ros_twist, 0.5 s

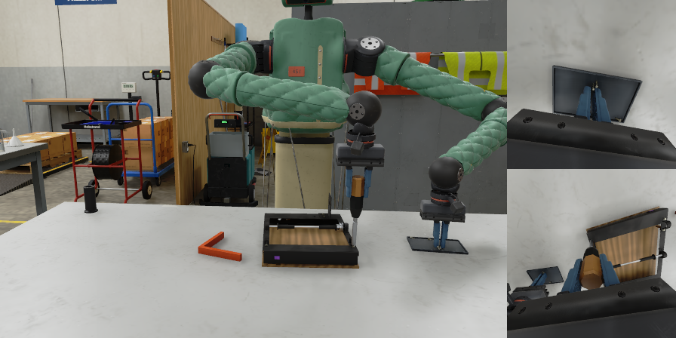R 848 119 198, -7 0 -100, 0 -100 0, 31. L 710 380 15, 1 1 -100, -14 -99 -1, 6. Camera 1870 -38 475, -97 -10 -21, -10 99 0

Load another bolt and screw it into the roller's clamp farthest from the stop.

right_twist: {linear: {x: 0.000, y: 0.000, z: 0.000}, angular: {x: 0.00, y: 0.00, z: 0.00}}
right_gripper: {position: 0.021}
left_twist: {linear: {x: -0.007, y: 0.030, z: 0.017}, angular: {x: 0.00, y: 0.00, z: 0.00}}
left_gripper: {position: 0.007}
